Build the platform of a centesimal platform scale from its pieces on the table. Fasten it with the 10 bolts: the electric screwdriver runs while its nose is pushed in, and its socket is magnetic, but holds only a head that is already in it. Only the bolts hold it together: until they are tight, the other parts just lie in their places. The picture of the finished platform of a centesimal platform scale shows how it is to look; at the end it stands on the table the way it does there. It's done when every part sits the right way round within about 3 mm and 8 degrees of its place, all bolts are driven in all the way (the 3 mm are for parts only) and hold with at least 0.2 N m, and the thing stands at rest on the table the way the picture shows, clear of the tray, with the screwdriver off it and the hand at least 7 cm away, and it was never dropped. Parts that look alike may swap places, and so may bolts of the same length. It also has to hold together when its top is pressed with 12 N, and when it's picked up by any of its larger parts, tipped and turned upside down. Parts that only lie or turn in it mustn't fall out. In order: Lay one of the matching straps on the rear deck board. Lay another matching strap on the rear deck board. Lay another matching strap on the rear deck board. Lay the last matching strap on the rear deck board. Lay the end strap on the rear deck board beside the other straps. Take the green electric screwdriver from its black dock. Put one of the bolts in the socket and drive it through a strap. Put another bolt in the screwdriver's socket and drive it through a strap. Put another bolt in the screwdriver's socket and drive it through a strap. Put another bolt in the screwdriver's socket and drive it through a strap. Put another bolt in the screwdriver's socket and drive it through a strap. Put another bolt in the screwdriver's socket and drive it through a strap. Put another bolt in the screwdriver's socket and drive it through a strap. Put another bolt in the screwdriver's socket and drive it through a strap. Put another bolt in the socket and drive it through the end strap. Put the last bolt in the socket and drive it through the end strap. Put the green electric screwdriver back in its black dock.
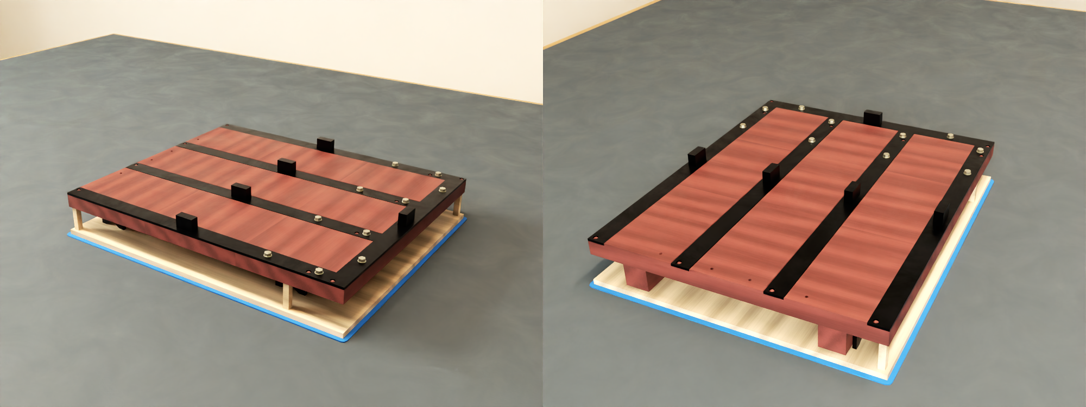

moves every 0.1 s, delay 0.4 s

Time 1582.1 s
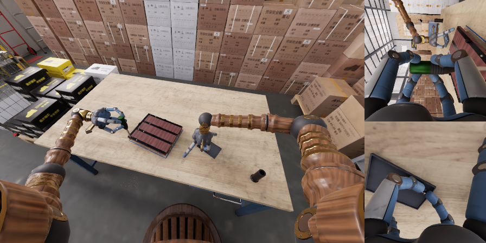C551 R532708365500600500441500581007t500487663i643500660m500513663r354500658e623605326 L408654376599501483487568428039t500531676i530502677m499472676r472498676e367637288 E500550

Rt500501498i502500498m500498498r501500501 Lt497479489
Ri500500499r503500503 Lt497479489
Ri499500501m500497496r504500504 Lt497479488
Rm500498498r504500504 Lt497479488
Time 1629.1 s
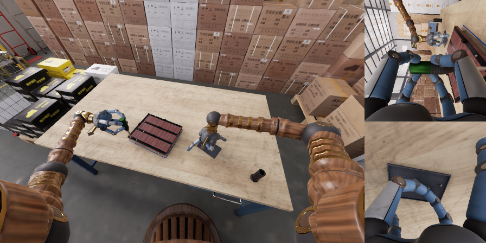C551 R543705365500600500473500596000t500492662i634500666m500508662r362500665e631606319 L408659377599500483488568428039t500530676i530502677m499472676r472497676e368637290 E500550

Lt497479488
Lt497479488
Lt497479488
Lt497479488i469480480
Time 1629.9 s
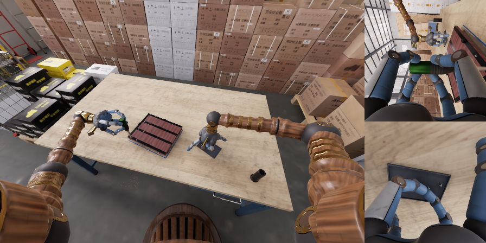C551 R543705365500600500473500596000t500492662i634500666m500508662r362500665e631606319 L408659377599500483488568428039t500530676i530502677m499472676r473497676e368637290 E500550

Lt497479488
Lt497479488
Lt497479488
Lt497479488
Lt497479488
Lt497479488
Lt497479488
Lt497479488
Lt497479488
Lt497479488
Lt497479488
Lt497479488
Lt497479488
Lt497479488
Lt497479488
Lt497479488
Lt497479488
Lt497479488
Lt497479488
Lt497479488
Lt497479488
Lt497479488
Lt497479488
Lt497479488r529520482
Lt497479488
Lt497479488
Lt497479488
Lt497479488
Lt497479488
Lt497479488
Lt497479488
Lt497479488
Lt497479488
Lt497479488
Lt497479488
Lt497479488
Lt497479488
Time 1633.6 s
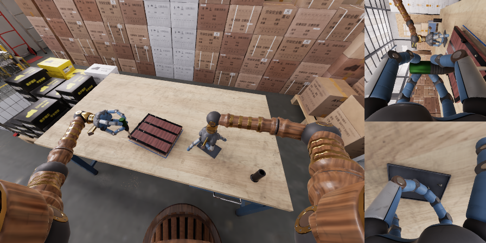C551 R543705365500600500473500596000t500492662i634500666m500508662r362500665e631606319 L408659377599500483488568428039t500530676i530502677m499472676r472497676e368637290 E500550

Lt497479488
Lt497479488
Lt497479488
Lt497479488
Lt497479488
Lt497479488
Lt497479488
Lt497479488
Lt497479488
Lt497479488m519530481
Lt497479488
Lt497479488
Lt497479488r529520481
Lt497479488
Lt497479488
Lt497479488
Lt497479488
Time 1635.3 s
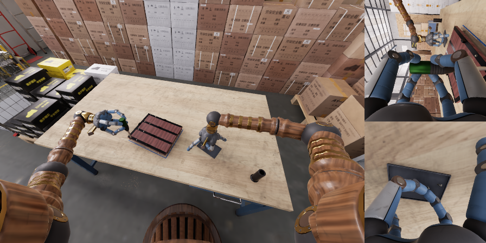C551 R543705365500600500473500596000t500492662i634500666m500508662r362500665e631606319 L408659377599500483488568428039t500530676i530502677m499472677r472497676e368637290 E500550

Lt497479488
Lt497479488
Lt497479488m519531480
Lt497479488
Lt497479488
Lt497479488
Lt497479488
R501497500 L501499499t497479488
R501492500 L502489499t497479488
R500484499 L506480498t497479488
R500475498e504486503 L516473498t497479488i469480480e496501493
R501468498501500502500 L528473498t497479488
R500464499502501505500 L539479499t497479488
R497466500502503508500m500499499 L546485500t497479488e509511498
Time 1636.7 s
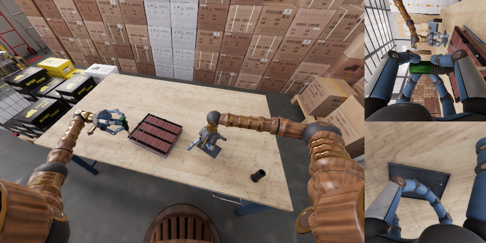C551 R543704365501600500473500596000t500492662i634500666m500508662r362500665e632606319 L409657376599501483487568428039t500530676i530502677m499472676r472498676e368637289 E500550

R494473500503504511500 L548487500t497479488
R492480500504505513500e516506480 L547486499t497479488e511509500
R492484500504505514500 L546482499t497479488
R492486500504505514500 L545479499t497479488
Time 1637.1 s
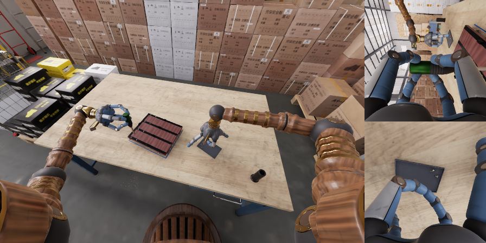C551 R542690365497600502473498596000t500493662i634500666m500506661r362500665e636600317 L420647376599502483486568428039t500530676i530502677m499472677r472498676e368640285 E500550

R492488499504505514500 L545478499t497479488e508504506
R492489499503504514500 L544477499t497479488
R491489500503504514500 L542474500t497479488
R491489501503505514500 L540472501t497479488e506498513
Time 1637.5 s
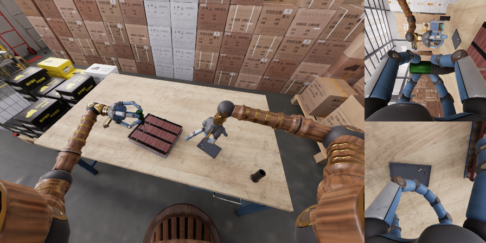C551 R538680365477597508483487598000t500493662i634500666m500507661r362500665e645604306 L443640377598501483486568428039t500530676i530502677m499472677r472498676e373645284 E500550

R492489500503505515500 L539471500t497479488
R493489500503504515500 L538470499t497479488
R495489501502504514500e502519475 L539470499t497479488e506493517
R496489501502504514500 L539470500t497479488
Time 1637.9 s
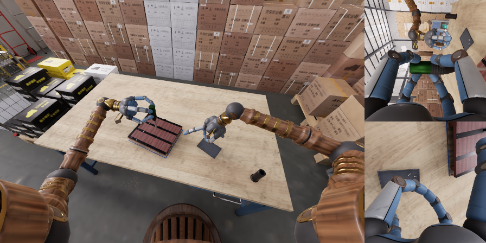C551 R533675366460591514492481598000t500493662i634500666m500507661r362500665e648610297 L459631377598502483486568428039t500530676i530502677m499472677r472498676e375646287 E500550

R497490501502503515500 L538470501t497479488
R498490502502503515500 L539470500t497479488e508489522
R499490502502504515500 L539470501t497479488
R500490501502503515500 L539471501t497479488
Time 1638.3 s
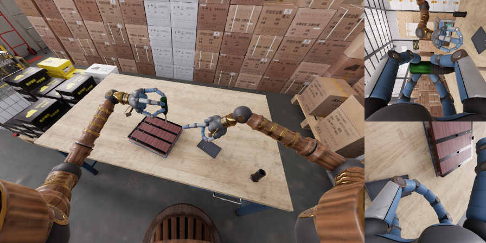C551 R529669367441578521504477597000t500493662i634500666m500507661r362500665e650621282 L479616378598502483486568428039t500530676i530502677m499472677r472498676e378642295 E500550

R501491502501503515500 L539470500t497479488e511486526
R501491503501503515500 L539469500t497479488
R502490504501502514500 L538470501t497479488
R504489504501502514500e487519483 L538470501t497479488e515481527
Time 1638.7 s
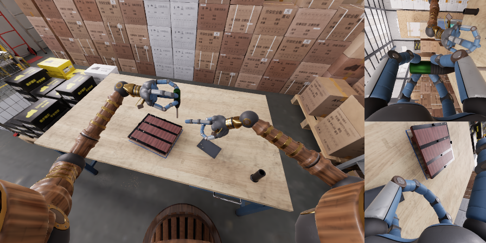C551 R528665368428564526514477596000t500493662i634500666m500507661r362500665e648629273 L494605378598502483486568428039t500530676i530502677m499472677r472498676e380639302 E500550

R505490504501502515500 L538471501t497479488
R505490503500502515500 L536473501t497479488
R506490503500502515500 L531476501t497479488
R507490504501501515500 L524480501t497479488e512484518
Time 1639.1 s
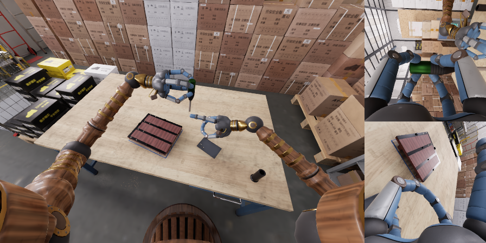C551 R528660370416546530522479595000t500493662i634500666m500507661r362500665e644638262 L511592379598502482486568428039t500530676i530502677m499472677r472498676e385632313 E500550

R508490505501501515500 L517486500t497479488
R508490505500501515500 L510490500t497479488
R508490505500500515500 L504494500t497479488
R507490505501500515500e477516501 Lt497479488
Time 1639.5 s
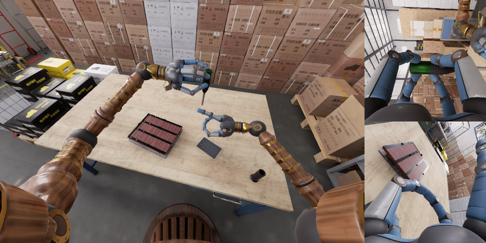C551 R531655372409526533530485594000t500493662i634500666m500507661r362500665e636648254 L527581380598502482486568428039t500530676i530502677m499472677r472498676e391624324 E500550

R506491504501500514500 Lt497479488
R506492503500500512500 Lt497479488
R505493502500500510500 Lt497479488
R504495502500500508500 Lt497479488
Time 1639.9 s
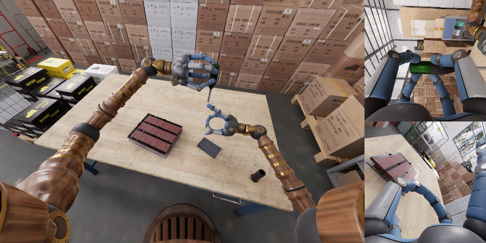C551 R535649375406502534533493594000t500493662i634500666m500507661r362500665e623659250 L533577380599501483487568428039t500530676i530502677m499472677r472498676e394620328 E500550

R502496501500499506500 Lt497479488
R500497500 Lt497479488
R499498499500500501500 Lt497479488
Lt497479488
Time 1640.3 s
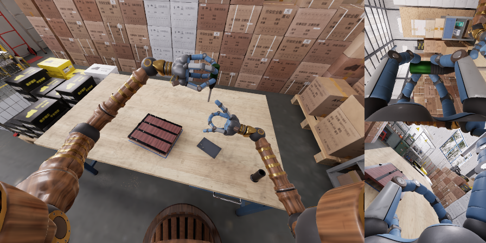C551 R538646377407487534534498594000t500493662i634500666m500507661r362500665e617663250 L533577380599501483487568428039t500530676i530502677m499472677r472498676e394620327 E500550

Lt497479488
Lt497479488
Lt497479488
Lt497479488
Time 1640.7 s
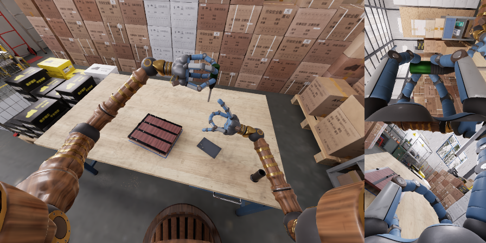C551 R539645377407481533533501594000t500493662i634500666m500507661r362500665e614664251 L533577380599501483487568428039t500530676i530502677m499472677r472498676e394620327 E500550

Lt497479488
Lt497479488
Lt497479488
Lt497479488
Lt497479488
Lt497479488
Lt497479488
Lt497479488
Lt497479488
Lt497479488
Lt497479488
Lt497479488
Lt497479488
Lt497479488
Lt497479488
Lt497479488
Lt497479488
Lt497479488
Lt497479488
Lt497479488
Lt497479488
Lt497479488
Lt497479488
Lt497479488
Lt497479488
Lt497479488
Lt497479488
Lt497479488
Lt497479488
Lt497479488
Lt497479488
Lt497479488
Lt497479488
Lt497479488
Lt497479488
Lt497479488
Lt497479488i470480481
Lt497479488
Lt497479488
Lt497479488
Lt497479488
Lt497479488
Lt497479488
Lt497479488
Lt497479488
Lt497479488
Lt497479488
Lt497479488
Lt497479489
Lt497479489
Lt497479488
Lt497479488
Lt497479488
Lt497479488
Lt497479488
Lt497479488
Lt497479488
Lt497479488
Lt497479488
Lt497479488
Lt497479489
Lt497479489
Lt497479488
Lt497479488
Lt497479488
Lt497479488
Lt497479488
Lt497479488
Lt497479488
Lt497479489
Lt497479489
Lt497479488
Lt497479488
Lt497479488
Lt497479488
Lt497479488
Lt497479488
Lt497479489
Lt497479489
Lt497479488
Lt497479488
Lt497479488
Lt497479488
Lt497479488
Lt497479488
Lt497479488
Lt497479489
Lt497479489
Lt497479488
Lt497479488
Lt497479488
Lt497479488
Lt497479488
Lt497479488
Lt497479488
Lt497479488
Lt497479488
Lt497479488
Lt497479488
Lt497479488
Lt497479488
Lt497479488
Lt497479488
Lt497479488
Lt497479488
Lt497479488
Lt497479488
Lt497479488
Lt497479488
Lt497479488
Lt497479488
Lt497479488
Lt497479488
Lt497479488
Lt497479488
Lt497479488
R499502498499500497500t500505497m500494496 L494498498t497479488
R499509496495500491500t500510492i497500502m500486489r501500500 L486498498t497479488
R498515494491500485500t500510492i493500505m500485488r503500502 L477498498t497479488
R498520493488500480500t500513488i492500505m500480481r504500503 L471498499t497479488e486501491
R497524492486500476500t500512489i495500503m500482483r498500499e543467510 L469498499t497479488
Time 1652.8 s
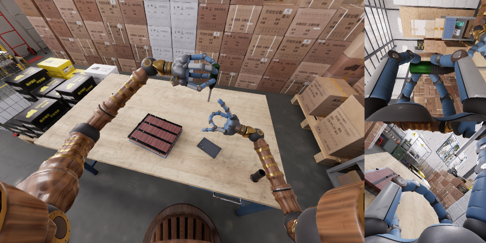C551 R539645377407482533534501594000t500493662i634500666m500507661r362500665e614665250 L533577380599501483487568428039t500530676i530502677m499472676r472498676e394620327 E500550

R496527491484501473500t500505494i505500496m500490491r495500496e536468516 L470498499t497479488
R495528492483502472500t500496500i514500490m500502499r488500490 L475499499t497479488
R495529492484502472500t500492502i515500490m500508502r489500490 L482499499t497479488
R495529492485503472500i510500493r491500492 L490499498t497479488
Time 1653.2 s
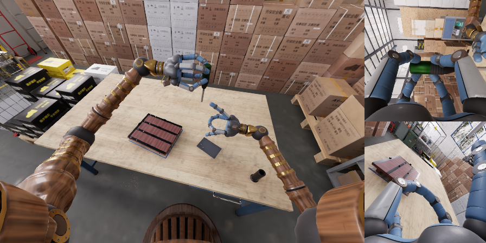C551 R538654375406510533534506594000t500495661i628500671m500505661r369500670e627656250 L522577380599501484487568428039t500530676i530502677m499472676r472498676e389622324 E500550

R494529492485504472500t500495502i507500495m500507503r495500496 L496499498t497479488
R494528492485505472500t500497500m500505501 Lt497479488
R494528493486505472500t500498500 Lt497479488
R494528494486505471500t500498500 Lt497479488
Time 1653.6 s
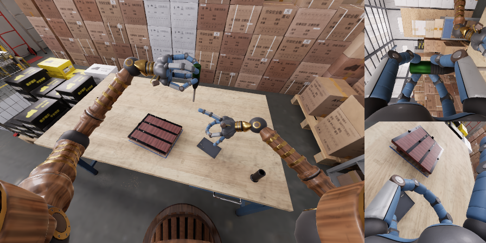C551 R536671372424560527542514590004t500488662i642500661m500511662r356500659e647633266 L513577380599501483487568428039t500530676i530502677m499472676r472498676e384623319 E500550

R494528494487506471500t500498500 Lt497479488
R494526494489506473500m500501500 Lt497479488
R495523495491505477500 Lt497479488
R496518496493504481500e466491543 Lt497479488
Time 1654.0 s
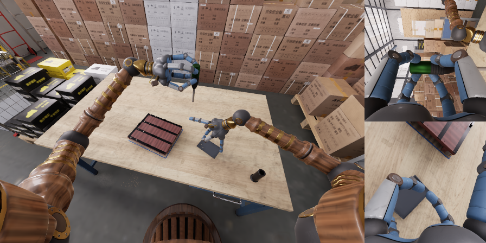C551 R535684369453587516553513584011t500485663i646500658m500515663r354500657e648622285 L513577380599501483487568428039t500530676i530502677m499472676r472498676e384623319 E500550

R498513497495503486500 L500498498t497479488
R499508498497502492500 Lt497479488
Lt497479488m519531479
R500500498499500499500 Lt497479488
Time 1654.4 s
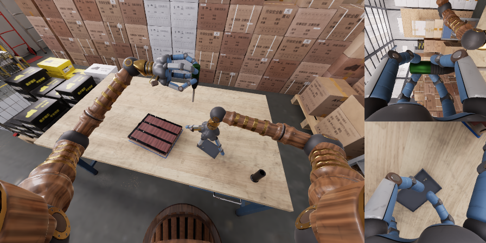C551 R535695367489599504563503578014t500483663i646500658m500516663r354500658e635615310 L513577380599501483487568428039t500530676i530502677m499472676r472498676e384623319 E500550

Lt497479488
Lt497479489
Lt497479489
Lt497479488
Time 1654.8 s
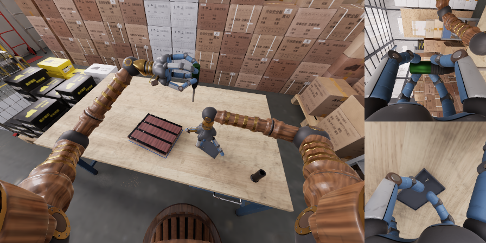C551 R535698366500600500565500576014t500483663i646500658m500516663r354500658e627613318 L513577379599501483487568428039t500530676i530502677m499472676r472498676e384623319 E500550

Lt497479488
Lt497479488
Lt497479488
Lt497479488
Lt497479489
Lt497479489
Lt497479488
Lt497479488
Lt497479488
Lt497479488
Lt497479489
Lt497479489
Lt497479488
Lt497479488
Lt497479488
Lt497479489
Lt497479489
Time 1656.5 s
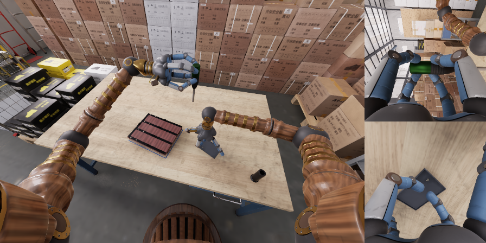C551 R535698366500600500565500576014t500483663i646500658m500516663r354500658e627613319 L513577380599501483487568428039t500530676i530502677m499472676r472498676e384623319 E500550

Lt497479488
Lt497479488
Lt497479488
Lt497479489
Lt497479489
Lt497479488
Lt497479488
Lt497479488
Lt497479488
Lt497479489
Lt497479489
Lt497479488m519531480
Lt497479488
Lt497479488
Lt497479488
Lt497479488
Lt497479489
Lt497479489
Lt497479488
Lt497479488
Lt497479488
Lt497479488
Lt497479488
Lt497479489
R499502500500499500500 Lt497479489
R497508502500497500500 Lt497479488
R495513503501496500500 Lt497479488
R495516503501496500500 Lt497479488
R496516502500497500500e492504504 Lt497479488
R498512501 Lt497479489
R500507500501499500500 Lt497479489
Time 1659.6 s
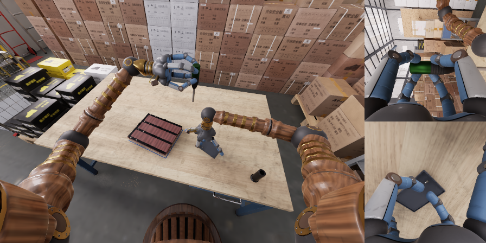C551 R534701367500600500563500578014t500483663i646500658m500516663r354500658e626613319 L513577380599501483487568428039t500530676i530502677m499472676r472498676e384623319 E500550

R500504499 Lt497479488
Lt497479488
Lt497479488
R500499499t500504500m500496500 Lt497479488
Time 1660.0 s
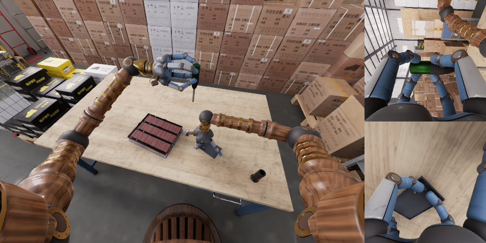C551 R533707368500600500560500580014t500483663i646500658m500516663r354500658e623615320 L513577380599501483487568428039t500530676i530502677m499472676r472498676e384623319 E500550

Rt500505500m500495500 Lt497479489
Rt500505500m500495500 Lt497479489
Rt500505500m500495500 Lt497479488
Rt500505500m500495500 Lt497479488
Rt500505500m500495500 Lt497479488
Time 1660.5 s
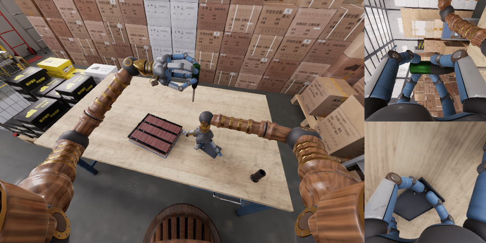C551 R533708368500600501559499581010t500485663i646500658m500515663r354500658e623616320 L513577380599501483487568428039t500530676i530502677m499472676r472498676e384623319 E500550

Rt500501499i499500501m500498498r501500501 Lt497479488
Ri495500504m500497497r503500503 Lt497479489
Ri494500505r505500504 Lt497479489
Rt500501498i494500505r505500504 Lt497479488
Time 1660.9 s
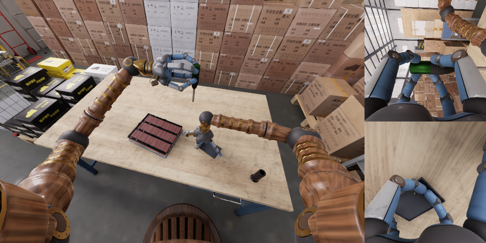C551 R533708368500600501559499581000t500491663i646500658m500510664r354500658e623616320 L513577380599501483487568428039t500530676i530502677m499472676r472498676e384623319 E500550

Ri494500505m500498498r504500503 Lt497479488
Ri495500504r505500504 Lt497479488
Rr506500504 Lt497479488
R500497499 Lt497479489
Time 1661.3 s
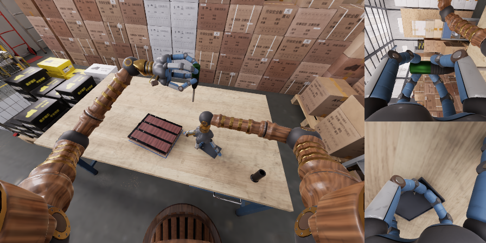C551 R533708368500600501559499581000t500490663i642500661m500510663r357500660e623616320 L513577380599501483487568428039t500530676i530502677m499472676r472498676e384623319 E500550

R500494499 Lt497479489
R500492499 Lt497479488
R500491499r501500501 Lt497479488
R500491499 Lt497479488
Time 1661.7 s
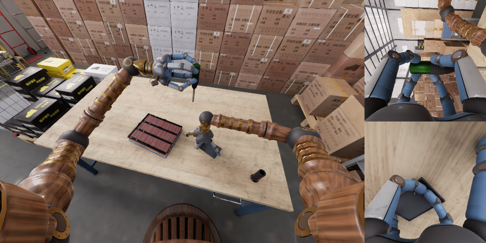C551 R533708368500600500559499581000t500490663i636500666m500510663r362500664e623616320 L513577380599501483487568428039t500530676i530502677m499472676r472498676e384623319 E500550

R500492498 Lt497479488
R500495498 Lt497479488
Lt497479489
Lt497479489
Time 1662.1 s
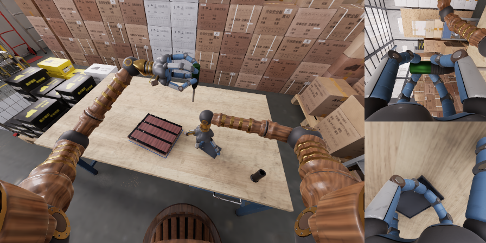C551 R533705368500600501559499581000t500490663i636500666m500510663r365500666e624615320 L513577380599501483487568428039t500530676i530502677m499472676r472498676e384623319 E500550

Lt497479488
Lt497479488
Lt497479488
Lt497479488
Lt497479488
